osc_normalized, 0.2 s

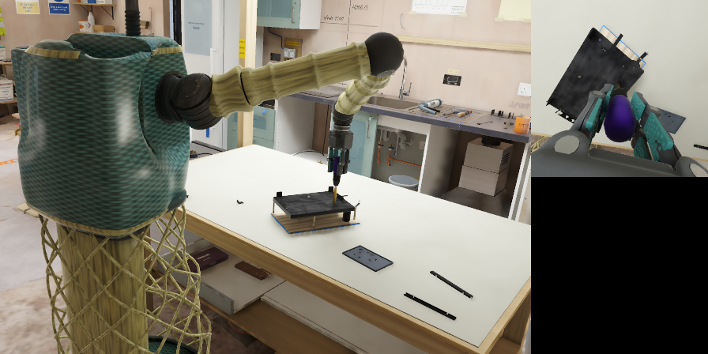R 632 -461 231, -2 0 -100, -31 -95 1, 32. Base. Camera -1014 -1028 800, 83 44 -34, 48 -87 4

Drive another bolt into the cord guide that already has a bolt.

[0.001, -0.004, 0.030, 0.000, 0.000, 0.000, 0.99, 0.000, 0.000, 0.000]
